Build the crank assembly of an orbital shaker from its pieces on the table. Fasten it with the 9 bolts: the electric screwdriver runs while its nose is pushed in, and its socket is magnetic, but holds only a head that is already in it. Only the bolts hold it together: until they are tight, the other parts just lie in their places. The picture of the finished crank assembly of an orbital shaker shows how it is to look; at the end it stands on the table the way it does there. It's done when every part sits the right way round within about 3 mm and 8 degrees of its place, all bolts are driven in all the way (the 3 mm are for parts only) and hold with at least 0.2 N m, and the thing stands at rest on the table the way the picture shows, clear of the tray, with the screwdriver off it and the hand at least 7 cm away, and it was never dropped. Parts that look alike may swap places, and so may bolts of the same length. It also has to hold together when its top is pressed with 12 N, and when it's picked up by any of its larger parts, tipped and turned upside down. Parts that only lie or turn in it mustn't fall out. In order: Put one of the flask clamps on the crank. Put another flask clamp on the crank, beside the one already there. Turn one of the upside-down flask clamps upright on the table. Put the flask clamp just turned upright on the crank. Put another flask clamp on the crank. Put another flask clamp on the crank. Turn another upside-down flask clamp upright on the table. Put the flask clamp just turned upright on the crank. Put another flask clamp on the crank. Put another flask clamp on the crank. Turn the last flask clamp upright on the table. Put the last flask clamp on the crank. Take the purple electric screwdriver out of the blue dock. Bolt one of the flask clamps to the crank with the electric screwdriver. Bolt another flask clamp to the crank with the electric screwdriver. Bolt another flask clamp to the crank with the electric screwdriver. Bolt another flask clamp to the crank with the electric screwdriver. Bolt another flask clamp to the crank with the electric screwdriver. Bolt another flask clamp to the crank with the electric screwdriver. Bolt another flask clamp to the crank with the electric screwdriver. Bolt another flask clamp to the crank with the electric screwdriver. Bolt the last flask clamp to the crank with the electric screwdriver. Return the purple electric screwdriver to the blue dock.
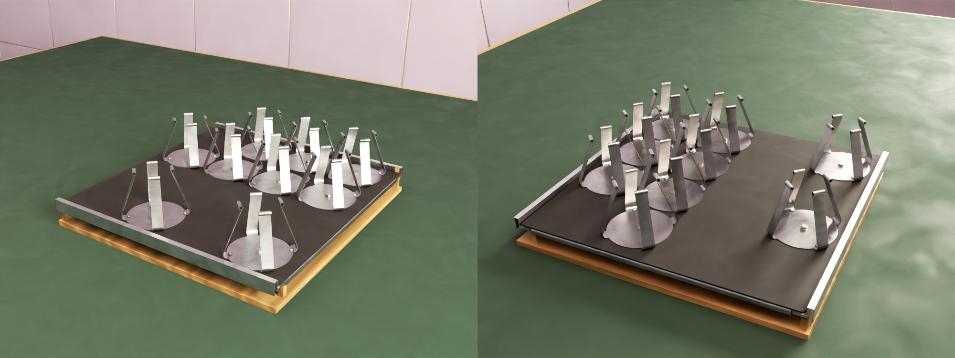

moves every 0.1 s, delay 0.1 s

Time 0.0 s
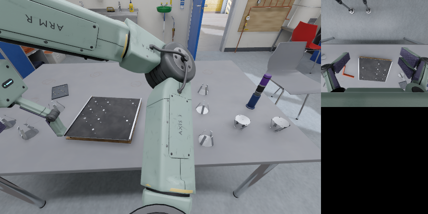C542 R432558294500600500400500496120e505540328

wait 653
R502501502e506498498
R507503506e516494495
R515506513500501500496e526498496
R525509520500502500500
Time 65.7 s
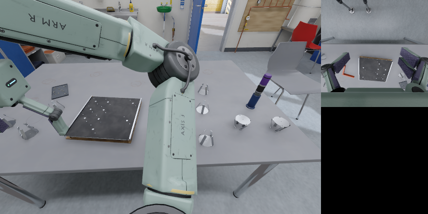C542 R434559295500600500400500496120e508538326

R534513527500503500492e549507492
R539516530500503500500e556505486
R540515530500503500496e554506482
R539513532500503500500e550507480
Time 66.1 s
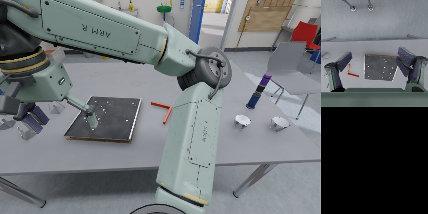C542 R447565306500600500400500500112e527541323

R540513533500504499496e546506477
R540513532500504499500e543502474
R540514531500503500496e540499470
R541516531501503500500e536502471
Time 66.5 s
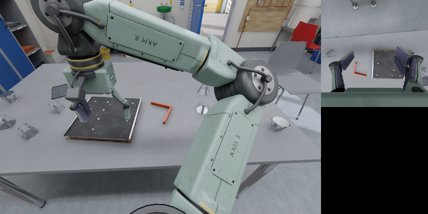C542 R464570319500600499400500505104e548544313

R542517533501503500497e530510477
R540516533501503499500e525505476
R539515533501503499496e521505479
R539514533501503499500e517502480
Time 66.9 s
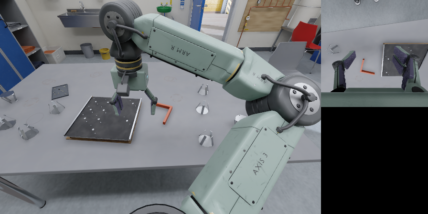C542 R482577333500600499400500509096e562546302

R539515533500503500496e515499481
R540515532500504500500
R541514532501504500497
R541514533501503499500
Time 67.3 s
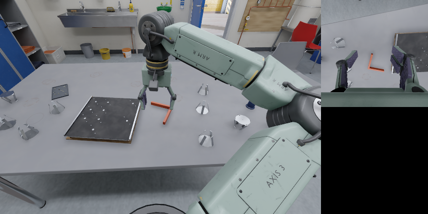C542 R499584347499600499401500514087e568548295

R541515533501503499497e505502493
R539515532501503499500e502494492
R539515533501503499496
R539516534501503500500
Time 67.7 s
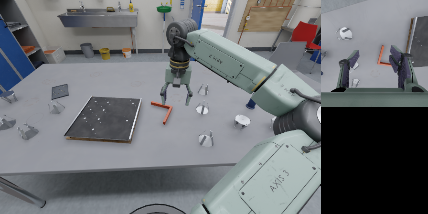C542 R517590361500600499402500518080e571551292

R538516534501503500497
R539515535501503499500
R540515536501504499496
R538515535
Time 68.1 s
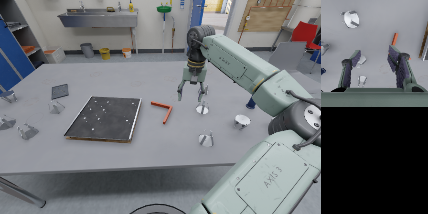C542 R535597375500600499403500523072e571555295

R538516534501503499496
R538516533501504499500
R534520529
R526527523501502499500
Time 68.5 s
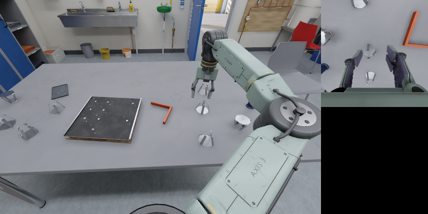C542 R552604389500600499404500528063e567559302

R515528516
R505521508
R500512503501500500503
R499505501501500500503
